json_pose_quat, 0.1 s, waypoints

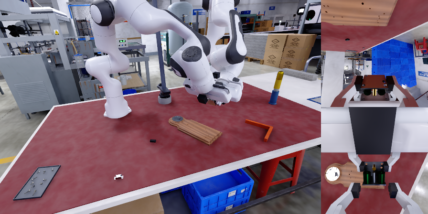R 494 76 204, -29 50 -81, 87 50 0, 50. L 472 113 180, 41 -71 -57, 87 50 0, 40. Camera 1099 -320 519, -87 22 -44, 28 96 -6
{"right": {"position": [0.494, 0.076, 0.204], "rotation": [0.265, -0.478, -0.824, -0.152], "gripper": 0.050}, "left": {"position": [0.472, 0.113, 0.180], "rotation": [0.401, 0.445, 0.767, -0.231], "gripper": 0.040}}

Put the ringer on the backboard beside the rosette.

{"right": {"position": [0.492, 0.080, 0.198], "rotation": [0.260, -0.477, -0.825, -0.153]}, "left": {"position": [0.473, 0.113, 0.180], "rotation": [0.402, 0.445, 0.766, -0.231], "gripper": 0.000}}
